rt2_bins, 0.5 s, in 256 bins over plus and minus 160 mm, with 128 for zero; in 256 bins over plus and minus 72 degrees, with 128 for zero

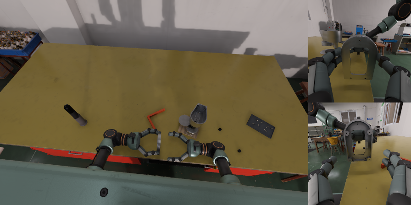R 325 -62 97, 0 100 0, 100 0 0, 112, tips 0 -65 146, 12 64 147, -12 64 147. L 322 11 138, 0 -100 0, -100 0 0, 79, tips 0 47 146, 12 -48 147, -12 -48 147. Base. Camera 122 6 824, 54 5 -84, 10 -100 0

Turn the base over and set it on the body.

0 127 160 129 126 129 127 30 128 129 128 128 127 128 128 127 128 128 128 128 128 128 128 126 128 128 128 128 128 128 128 128 128 128 128 128
